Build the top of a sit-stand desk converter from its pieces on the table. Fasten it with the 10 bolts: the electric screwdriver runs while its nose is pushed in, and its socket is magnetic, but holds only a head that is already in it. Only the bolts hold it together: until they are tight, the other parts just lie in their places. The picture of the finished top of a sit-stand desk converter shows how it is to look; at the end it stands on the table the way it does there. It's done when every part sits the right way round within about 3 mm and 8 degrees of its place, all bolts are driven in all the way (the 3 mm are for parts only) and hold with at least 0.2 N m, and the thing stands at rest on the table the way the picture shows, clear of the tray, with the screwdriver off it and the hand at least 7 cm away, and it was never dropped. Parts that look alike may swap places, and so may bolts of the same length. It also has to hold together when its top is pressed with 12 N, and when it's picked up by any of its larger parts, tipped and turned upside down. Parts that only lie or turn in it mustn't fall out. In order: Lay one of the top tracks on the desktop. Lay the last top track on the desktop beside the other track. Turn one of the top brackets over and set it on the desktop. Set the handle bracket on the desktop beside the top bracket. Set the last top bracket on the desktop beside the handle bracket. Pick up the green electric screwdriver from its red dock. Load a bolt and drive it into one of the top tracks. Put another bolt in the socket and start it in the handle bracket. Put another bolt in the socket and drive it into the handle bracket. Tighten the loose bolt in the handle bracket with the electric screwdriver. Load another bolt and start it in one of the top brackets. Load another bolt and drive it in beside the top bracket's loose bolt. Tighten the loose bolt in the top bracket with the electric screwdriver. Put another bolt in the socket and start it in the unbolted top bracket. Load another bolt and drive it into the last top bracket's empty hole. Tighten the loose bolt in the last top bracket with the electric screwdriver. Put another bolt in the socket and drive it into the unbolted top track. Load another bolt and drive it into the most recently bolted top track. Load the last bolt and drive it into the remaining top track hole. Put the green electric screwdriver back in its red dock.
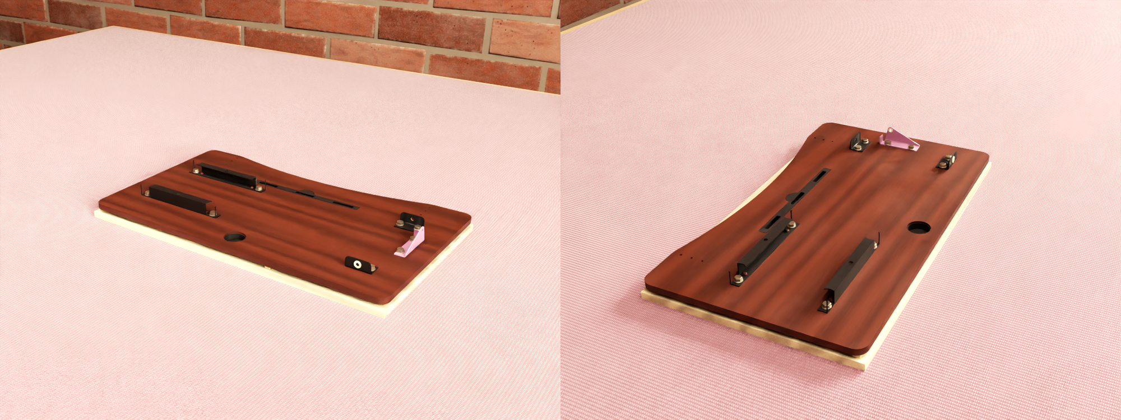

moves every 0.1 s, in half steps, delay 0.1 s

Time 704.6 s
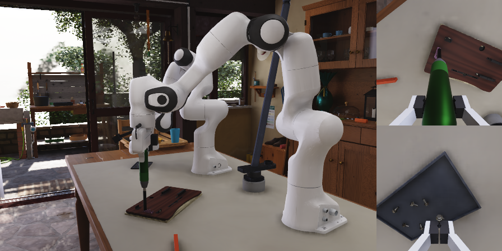C508 R430611713501600498570501571002e501471723 L459569534499600501507499600033e563463515

R441478448496532491500
R439486444495532489500
R438488445495532489500
R438488445496534491500
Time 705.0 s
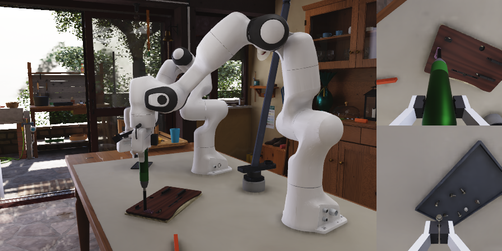C508 R418607701508599494585496552002e493473722 L459569534499600501507499600033e563463515

R438488445498534489500e456522503
R440486446498534489500
R442486445498532489500
R445488443500532488500
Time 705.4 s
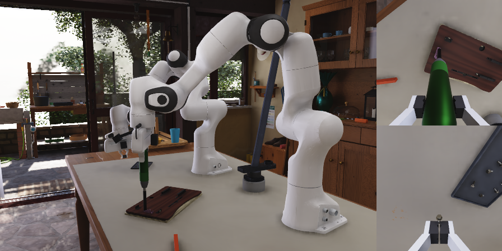C508 R405604690515598489595489528002e484478722 L459569534499600501507499600033e563463515

R452490438500532486500
R463492436500532486500
R470492433501532487500
R480494429501532487500
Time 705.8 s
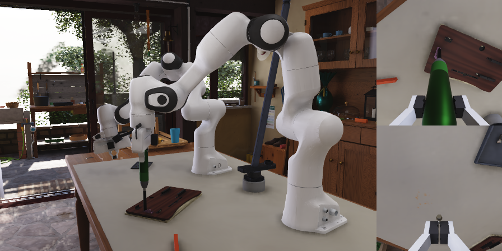C508 R398603678522596485598479507002e476481719 L459569534499600501507500600033e563463515

R487494422503532486500
R495496420503532486500e470512479
R503496417502532484500
R507498419502532484500
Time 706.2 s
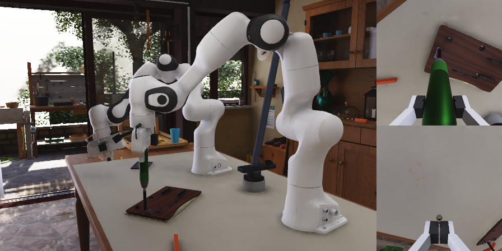C508 R396601661528594481593469482002e469483714 L459569534499600501507499600033e563463515

R510500417503530483500
R508500418505530482500
R508500418505530482500
R507498416506530484500
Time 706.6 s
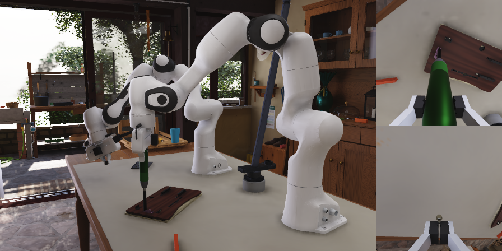C508 R398601641536590476579457457002e462486705 L459569534499600501507499600033e563463515

R509500415505530482500
R509500415505530482500e471520471
R508500418507530481500
R507498416507528481500
